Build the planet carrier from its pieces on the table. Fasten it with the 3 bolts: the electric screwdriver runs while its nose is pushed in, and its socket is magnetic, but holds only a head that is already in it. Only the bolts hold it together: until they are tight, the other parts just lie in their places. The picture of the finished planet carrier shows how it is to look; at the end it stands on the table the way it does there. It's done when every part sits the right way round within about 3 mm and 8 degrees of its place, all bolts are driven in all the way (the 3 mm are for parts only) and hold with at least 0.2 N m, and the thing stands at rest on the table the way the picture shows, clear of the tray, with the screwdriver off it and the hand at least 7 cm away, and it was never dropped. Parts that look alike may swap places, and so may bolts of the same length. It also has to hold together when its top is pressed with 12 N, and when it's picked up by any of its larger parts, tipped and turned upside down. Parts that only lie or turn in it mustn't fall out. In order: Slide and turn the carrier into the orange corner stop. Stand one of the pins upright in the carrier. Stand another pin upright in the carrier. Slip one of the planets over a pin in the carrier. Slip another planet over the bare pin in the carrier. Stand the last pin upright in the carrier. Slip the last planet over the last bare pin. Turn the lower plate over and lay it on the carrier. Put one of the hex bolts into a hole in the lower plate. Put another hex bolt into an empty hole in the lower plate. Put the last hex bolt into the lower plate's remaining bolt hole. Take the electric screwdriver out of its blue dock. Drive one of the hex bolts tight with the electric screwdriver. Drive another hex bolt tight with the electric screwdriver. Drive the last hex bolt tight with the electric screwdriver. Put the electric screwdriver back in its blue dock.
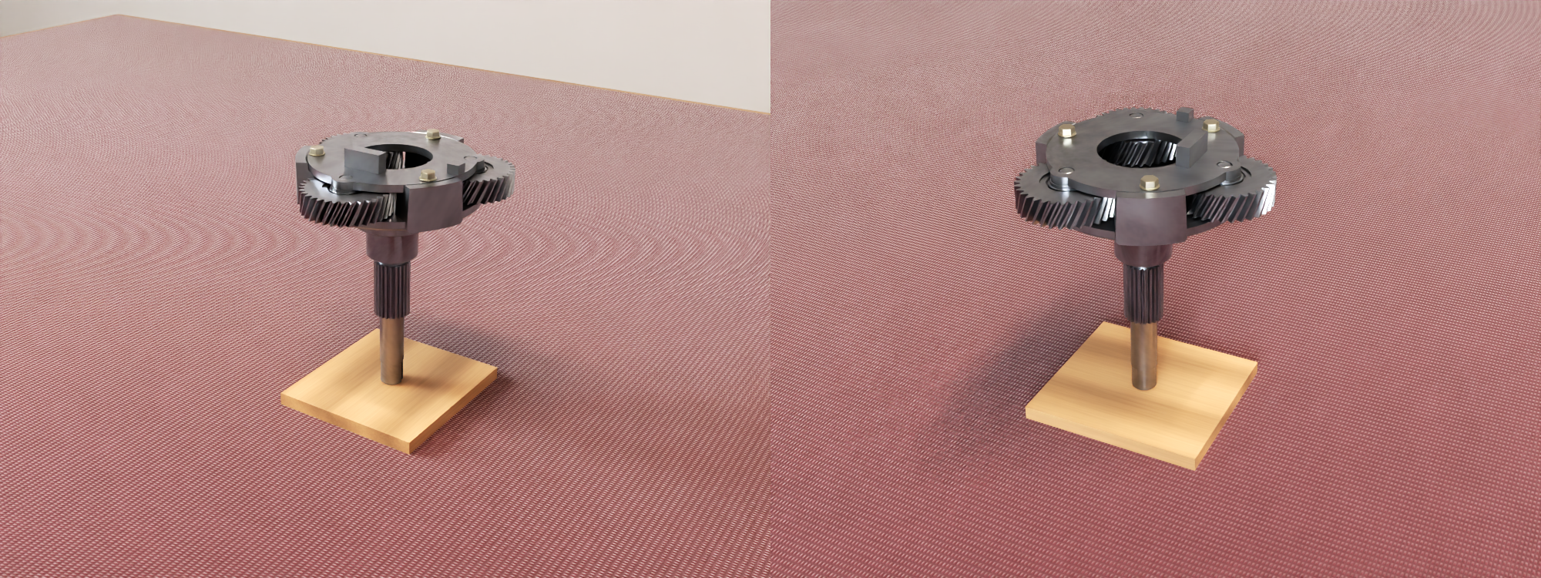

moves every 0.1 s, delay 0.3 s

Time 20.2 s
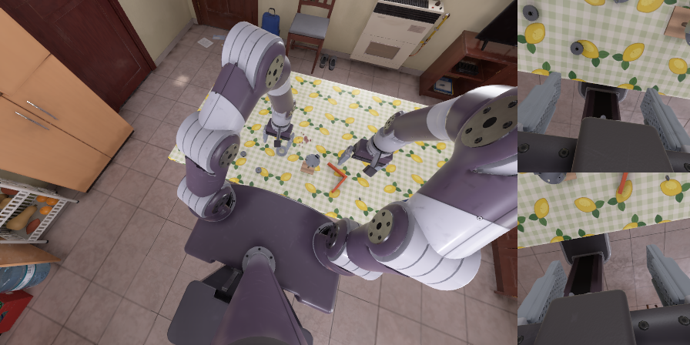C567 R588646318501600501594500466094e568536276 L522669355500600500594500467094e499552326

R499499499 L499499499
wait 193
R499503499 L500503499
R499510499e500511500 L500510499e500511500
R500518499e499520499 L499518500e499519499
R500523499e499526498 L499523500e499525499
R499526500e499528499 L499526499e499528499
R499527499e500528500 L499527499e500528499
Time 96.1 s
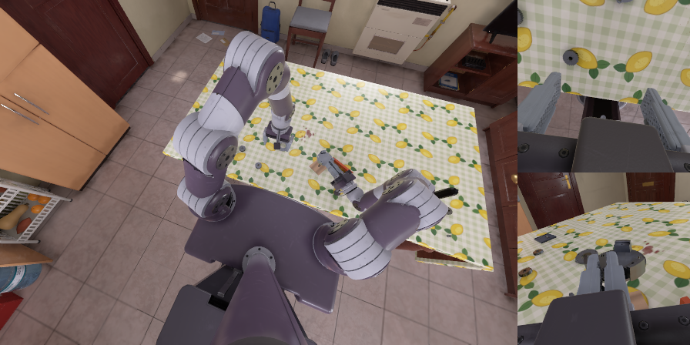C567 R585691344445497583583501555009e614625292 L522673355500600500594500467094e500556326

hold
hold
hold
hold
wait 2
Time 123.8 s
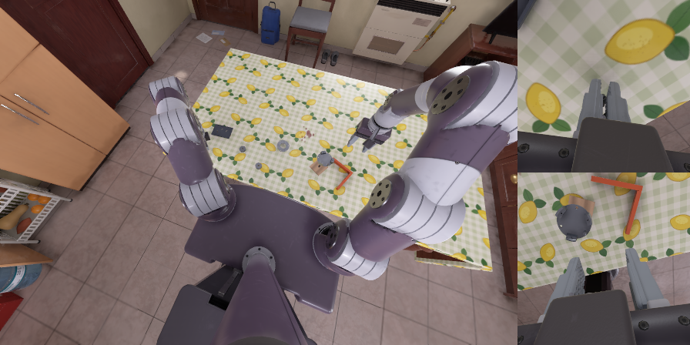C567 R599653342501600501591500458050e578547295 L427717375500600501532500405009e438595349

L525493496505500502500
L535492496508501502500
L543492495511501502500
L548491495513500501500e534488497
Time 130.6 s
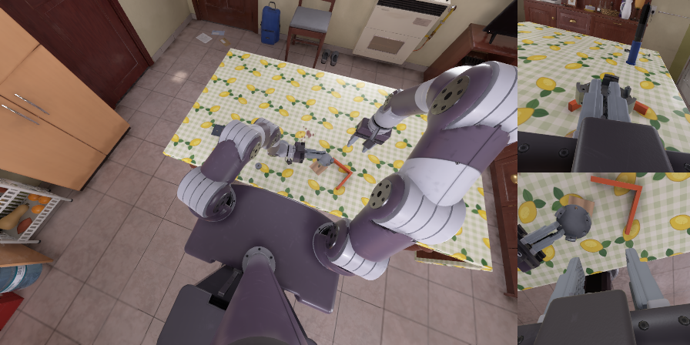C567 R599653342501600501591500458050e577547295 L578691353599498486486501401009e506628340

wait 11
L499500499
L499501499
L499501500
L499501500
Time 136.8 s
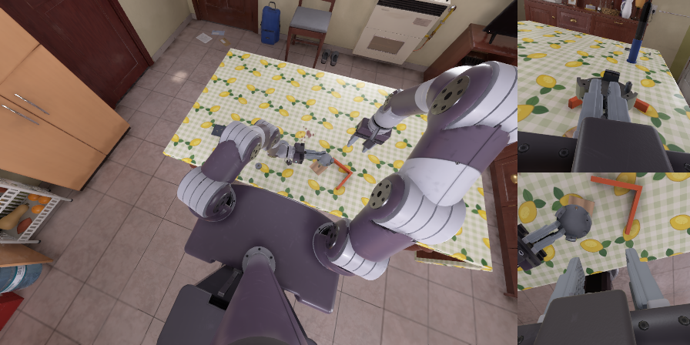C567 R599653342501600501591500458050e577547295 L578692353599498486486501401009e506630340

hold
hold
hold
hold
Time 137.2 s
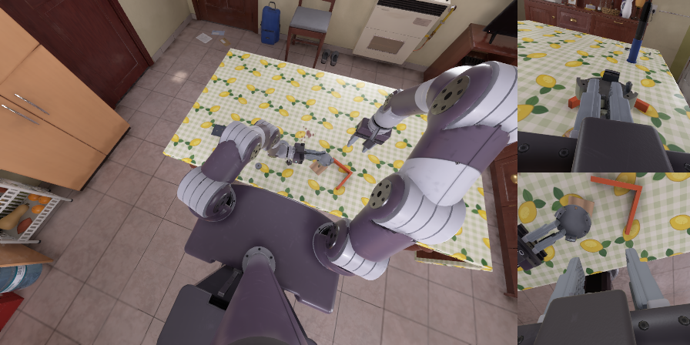C567 R599653342501600501591500458050e577547295 L578693353599498486486501401013e506630340

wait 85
L496496500
L491493501500500500504
L486491503500497502500
L482491506500493505504
L475493511501487510500
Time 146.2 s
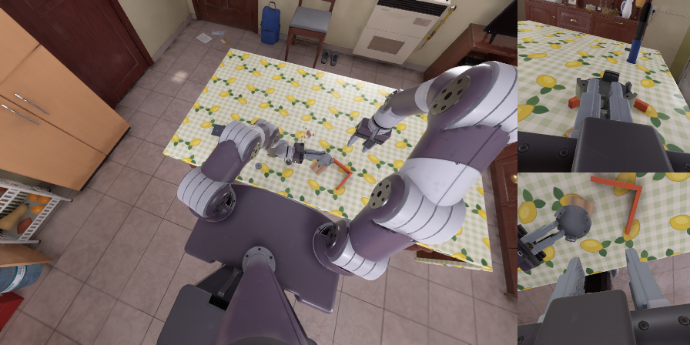C567 R599653342501600501591500458050e577547295 L577691353599498487487500401017e505628341

L468495515501481514508
L464497517499477518500
L464498517497475520507
L463498517495474520500
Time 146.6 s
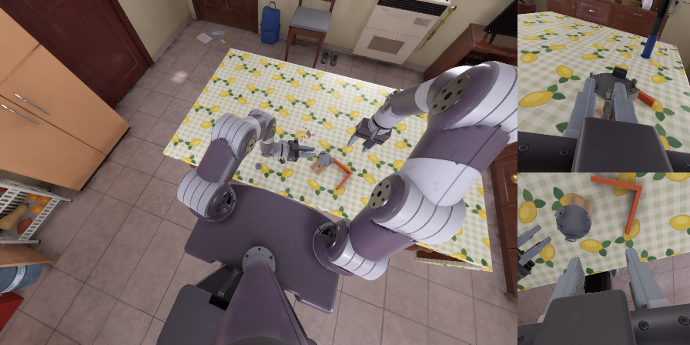C567 R599653342501600501591500458050e577547295 L566689358599512506506500400029e501614342

L464499515493474520507
L464500515491473520500
L464499514489473519507
L462499513487474518500
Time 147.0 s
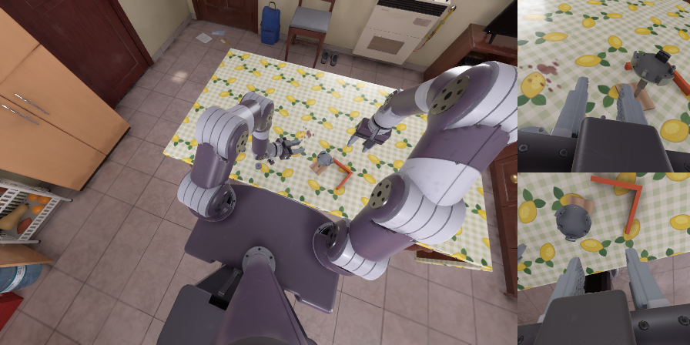C567 R599653342501600501591500458050e577547295 L551688365582542538542500409043e500596339

L461499512485475517500
L460498512482476517500
L457497511479478518500
L454496510476481517500
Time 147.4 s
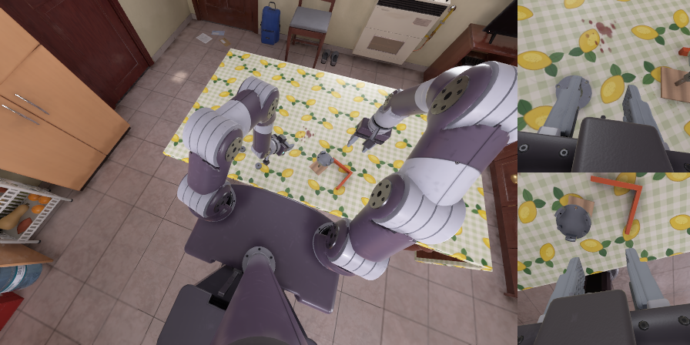C567 R599653342501600501591500458050e577547296 L535689371550568553573500431050e501580334

L451494510475484516500
L451493510474485514500
L452493510475486512500
L456494509479488509500
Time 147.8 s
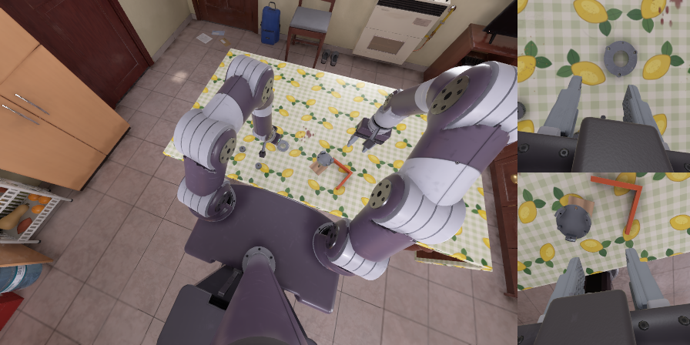C567 R599653342501600501591500458050e577547296 L515688376518592535589500454050e494569335

L463495507484490507500
L476495504490493504500
L485496502494496502500
L493497501497498501500
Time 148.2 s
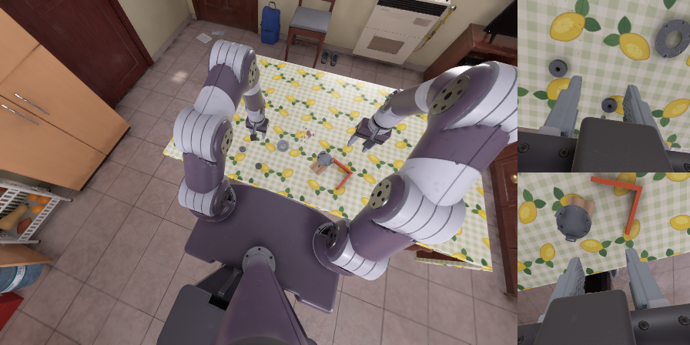C567 R599653342501600501591500458050e577547295 L498686379502600507596500470050e486567342

L497499499499499501500
hold
hold
hold
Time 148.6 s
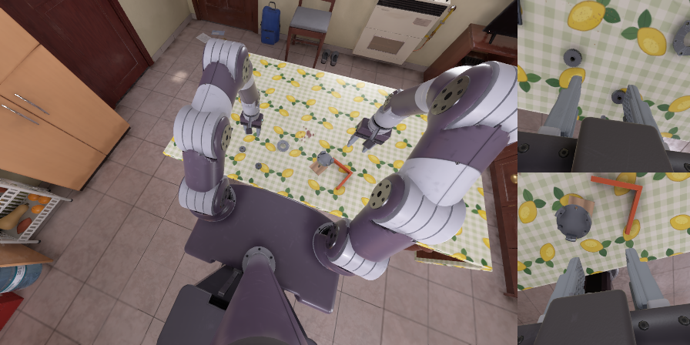C567 R599653342501600501591500458050e577547295 L494685380501600501597500474050e484568343

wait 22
B500494500
B500482500
B500470500
B500459500
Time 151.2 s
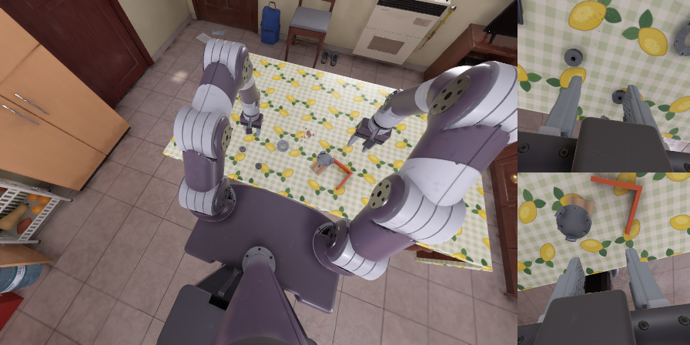C567 R599653342501600501591500458050e578547295 L494685380500600501597500474050e485568343

B500450500
B500442500
B500437499
B500435499
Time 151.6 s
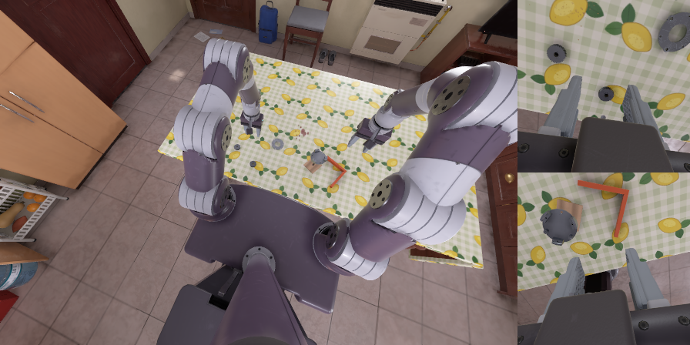C567 R600653342501600501591499458050e581547294 L495685379500600501597500474050e488568342

B500436500
B500439500
B500445500
L498500500 B500452500
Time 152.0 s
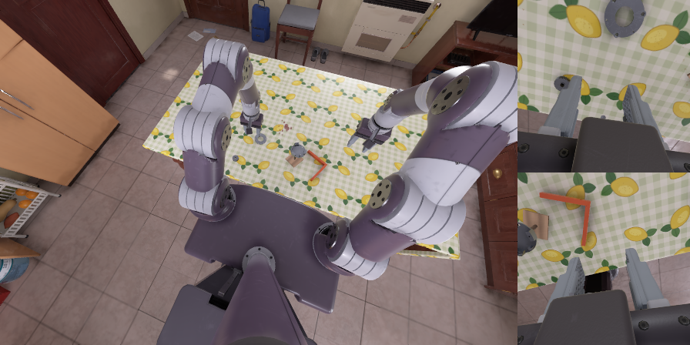C567 R599653342501600501591500458050e580547294 L494685380500600501597500474050e487568342

B500463500
B500474500
B500487500
hold
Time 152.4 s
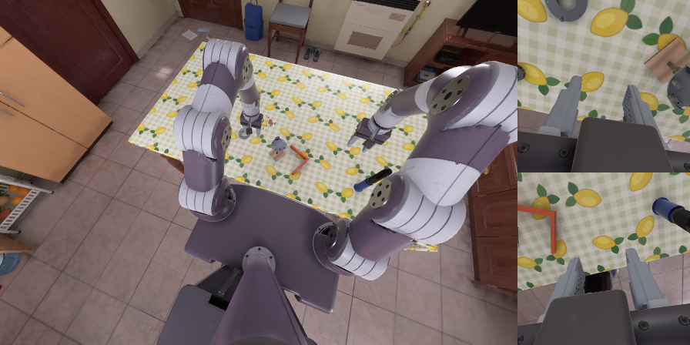C567 R598653342501600502591500458050e577547295 L493685380500600501597500474050e484568343

hold
hold
hold
hold
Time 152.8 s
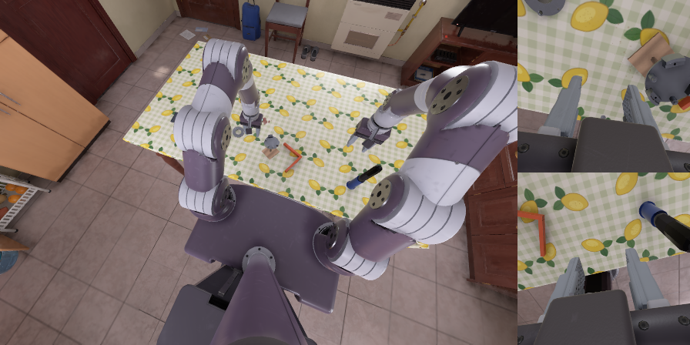C567 R598653342501600501591500458050e576547296 L493685380500600501597500474050e483568344

hold
hold
hold
hold
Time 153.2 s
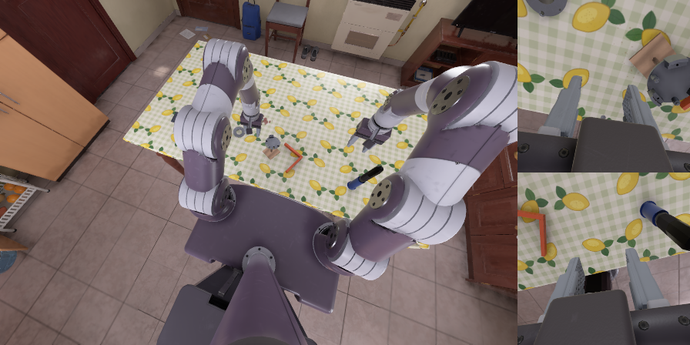C567 R599653342501600501591500458050e577547295 L494685380500600501597500474050e484568343

hold
hold
hold
hold
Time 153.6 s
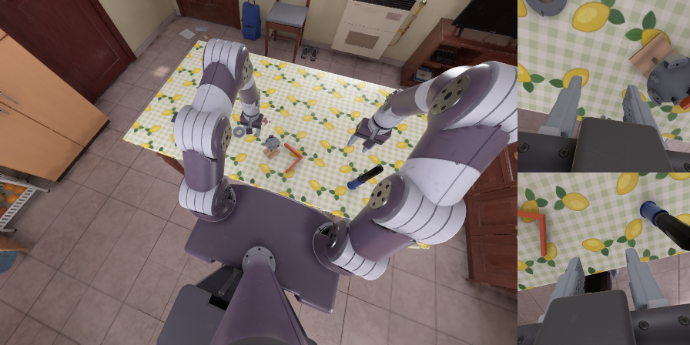C567 R599653342501600501591500458050e577547295 L494685380500600501597500474050e484568343

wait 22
L498500499
L494502499500499500500
L488505498500497500504
L481508497500495500500
L472511497500493500500
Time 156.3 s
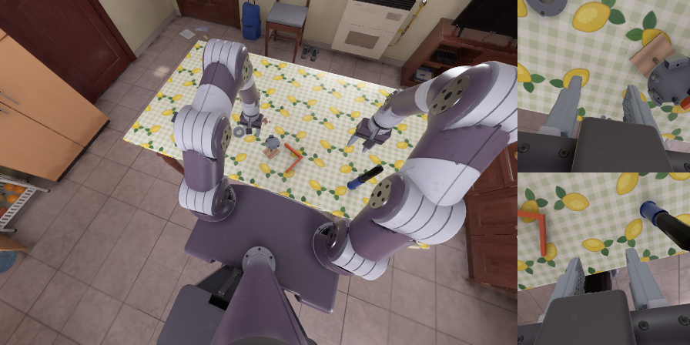C567 R599653342501600501591500458050e577547295 L493685380500600501597500475050e483568344

L463515496500490500500
L456519495501487500503
L451522494501485500500
L450522495500484501500
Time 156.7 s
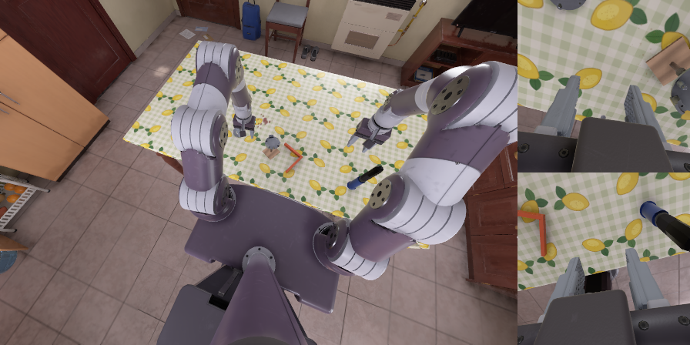C567 R599653342501600501591500458050e577547295 L481691379501600501599500485054e476571346

L450522495500483501500
L450522496500483501500
L450522495500484501500
L453522496501486501504
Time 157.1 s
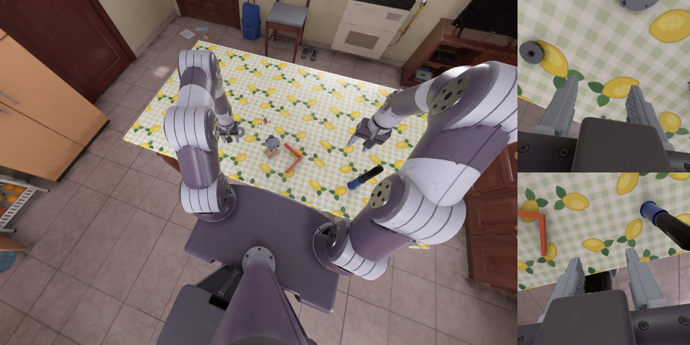C567 R599653342501600501591500458050e577547295 L460701377501600501600499509057e462578349

L460520496501489501500
L471518496501493501497
L485514498500496501500
L495510499
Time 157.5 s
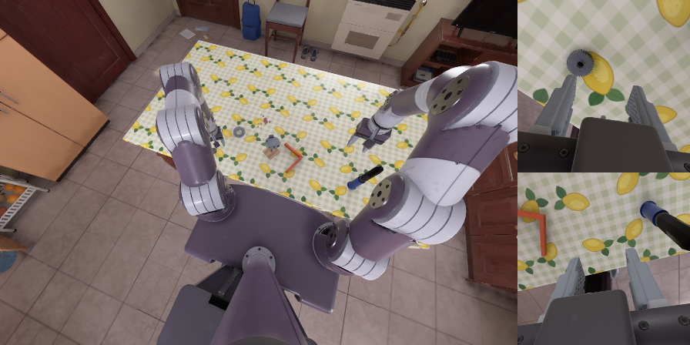C567 R599653342501600501591500458050e578547295 L440710375501600501595499530061e447588350

hold
L500500499
hold
hold
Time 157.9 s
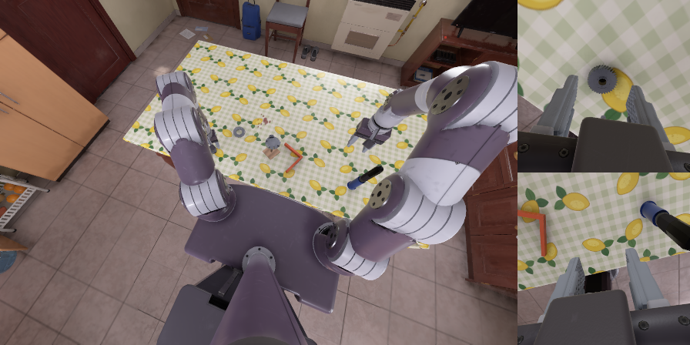C567 R599653342501600501591500458050e578547295 L436715374500600500594500533058e444592350

hold
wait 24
L500499499501500500503
L500501499
L500504499500500500493
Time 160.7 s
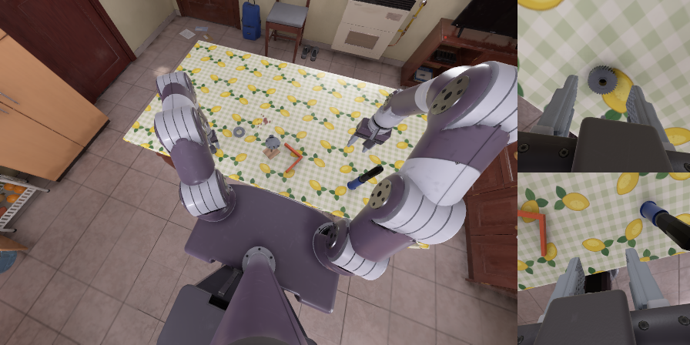C567 R599653342501600501591500458050e578547295 L436715375500600500594500533058e444592350

L500508499
L499511499
L499511499
L500507500
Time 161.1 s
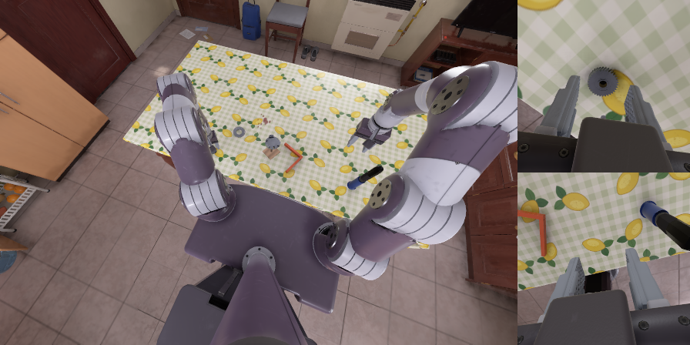C567 R599653342501600501591500458050e578547295 L436717375500600501594500533054e444594351

L500504499
L500502499
hold
hold
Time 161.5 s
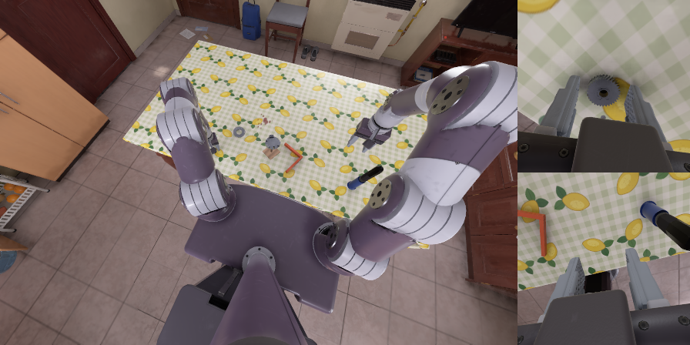C567 R599653342501600501591500458050e578547295 L436721375500600501594500533054e444598351

L501499499500500500460
L501499499500500500460
L500499499500500500460
hold
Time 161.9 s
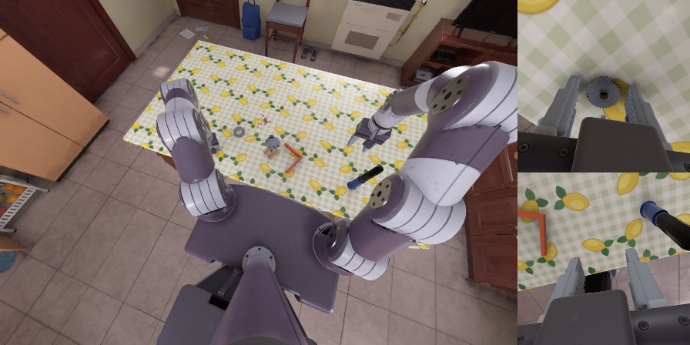C567 R599653342501600501591500458050e578547295 L436722375500600501594500533041e444598351

hold
L500497499
L500495499
L500492499
L500490499
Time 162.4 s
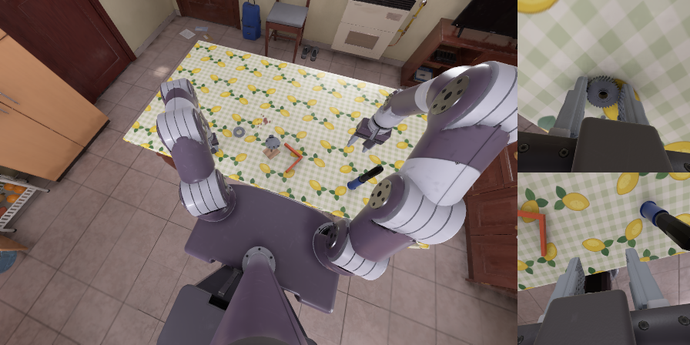C567 R599653342501600501591500458050e578547295 L436722375500600501594500533038e444598351

L501488499
L501488498
L500492499
hold
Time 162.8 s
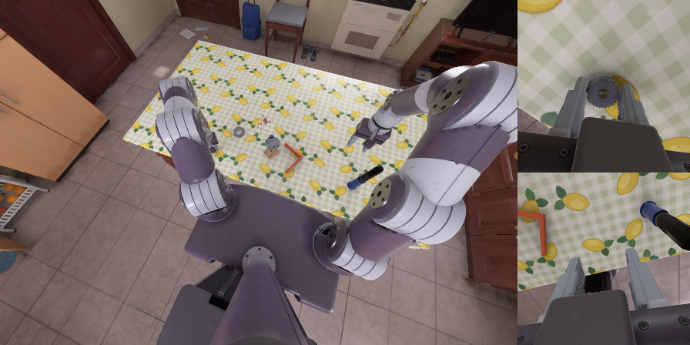C567 R599653342501600501591500458050e578547295 L436719375500600501594500533038e444595351

hold
hold
hold
hold
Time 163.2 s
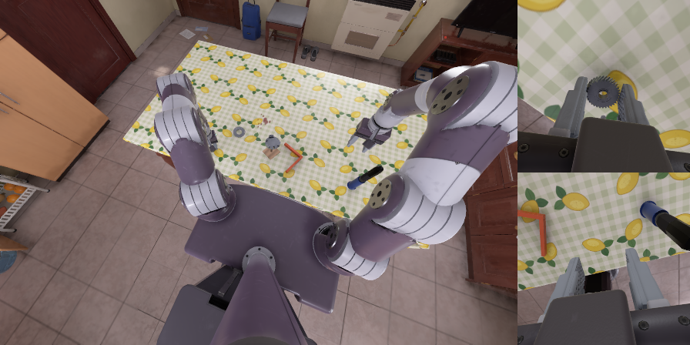C567 R599653342501600501591500458050e578547295 L436716375500600501594500533038e444593350

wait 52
L502495499
L504491499
L511489499500502500500
L519489500500504500500
L530487501500507500500
L540485500500509500500
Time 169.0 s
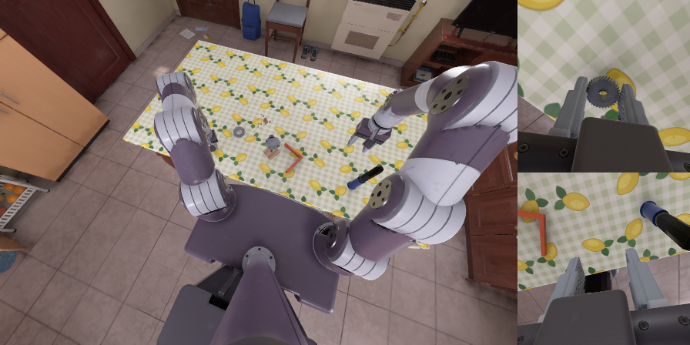C567 R599653342501600501591499458050e578547295 L437714375500600501594500533038e446591350

L546483500500511500500
L548482500500513499500
L550481499500515499500
L550481500500515499500
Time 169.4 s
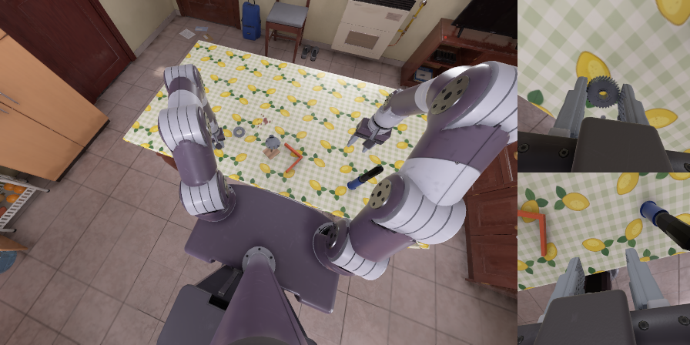C567 R599653342501600501591499458050e578547295 L451709375499600501598501522038e458584351

L551480500500515499500
L551481500500515499500
L551481500500515499500
L551481500500514499500
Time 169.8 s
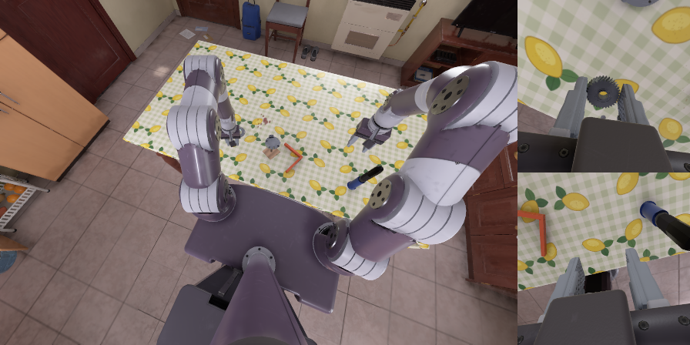C567 R599653342501600501591499458050e577547295 L472701376499600501600501501038e473577349

L550481500499513499500
L549482501499512499500
L543487501500510499500
L534494500501507499500
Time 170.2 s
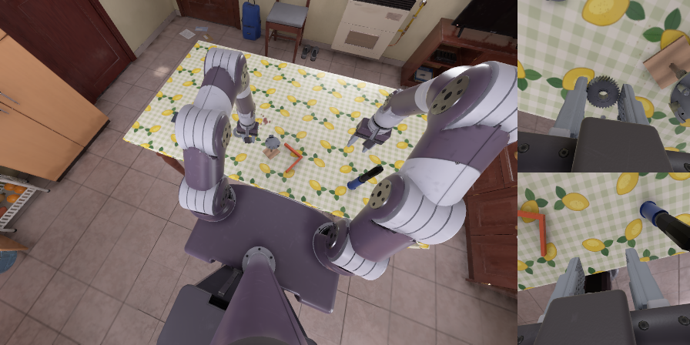C567 R599653342501600501591500458050e577547295 L494693376500600501598501479038e487573344

L521502500
L508507499500501500500
L502506500
hold
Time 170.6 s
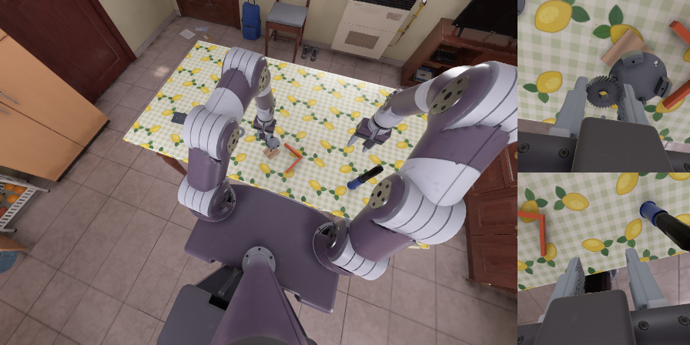C567 R599653342501600501591500458050e577547295 L511689377500600502594500467038e495573342

hold
hold
L499499499
hold
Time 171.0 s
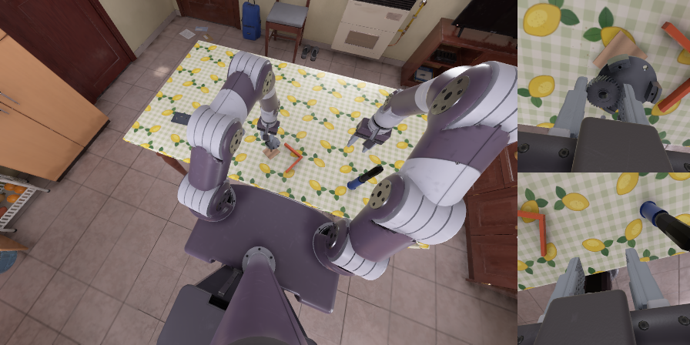C567 R599653342501600501591500458050e577547295 L512691377500600501594500467038e496574343

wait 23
L499500499
L498502499
L498503499
L499504500
L499503500
